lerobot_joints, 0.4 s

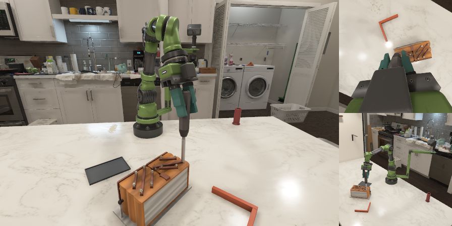R joints 14 14 -25 88 -3 74 -56, 409 -241 279, 35 -5 -94, -14 -99 0, 33. Camera 634 -599 417, -59 74 -33, 78 62 0
{"j1.pos": 14.4, "j2.pos": 13.8, "j3.pos": -24.6, "j4.pos": 87.8, "j5.pos": -2.7, "j6.pos": 73.6, "j7.pos": -56.2, "grip.pos": 35}

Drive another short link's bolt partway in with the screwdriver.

{"j1.pos": 15.3, "j2.pos": 14.4, "j3.pos": -24.6, "j4.pos": 86.9, "j5.pos": -2.2, "j6.pos": 75.0, "j7.pos": -57.4, "grip.pos": 24}
